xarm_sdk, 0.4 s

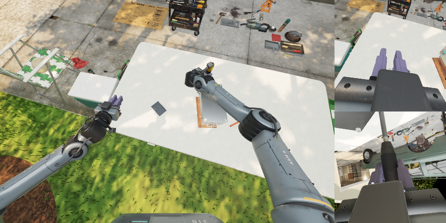R 733 -255 1093, 59 -61 -53, 73 69 0, 30. L 507 247 1187, 89 -16 -42, -18 -98 0, 18. Base. Head 0 69. Camera 216 0 1758, 36 0 -93, 0 -100 0
right.set_servo_cartesian([733.2, -255.4, 1093.4, 179.6, 58.0, 133.1])
right.set_gripper_position(275)
left.set_servo_cartesian([506.9, 246.7, 1187.3, -179.7, -65.1, -10.8])
left.set_gripper_position(164)
base.move(0.0, 0.0, 0.0)
head.move(0.0, 68.8)

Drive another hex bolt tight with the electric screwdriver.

right.set_servo_cartesian([732.3, -257.9, 1089.0, 179.6, 57.7, 133.2])
right.set_gripper_position(4)
left.set_servo_cartesian([506.3, 246.9, 1187.2, -179.7, -65.0, -10.8])
